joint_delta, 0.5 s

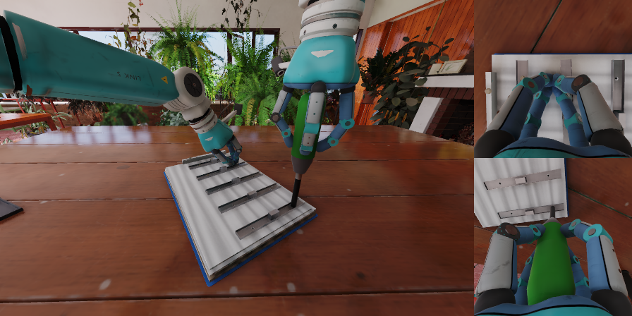R joints 87 71 -74 136 -83 83 38, 328 -224 141, 1 -1 -100, -71 -71 0, 26, tips 0 -20 122, 20 0 122, 0 19 122, -21 0 122. L joints 87 -4 -78 37 -78 50 -78, 529 -188 30, 8 -54 -84, -62 -68 38, 0, tips 0 5 122, 4 0 123, 0 -5 124, -4 0 124. Torso joints 358. Base. Head -24 25. Camera 162 -37 221, 83 -36 -42, -40 -92 0

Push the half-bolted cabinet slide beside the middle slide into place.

R499500499500499499500485t501531478i460495467m503462470r539495468 L499503497511497497510500t500470473i459500453m500542452r541500453 B500500500 E499500
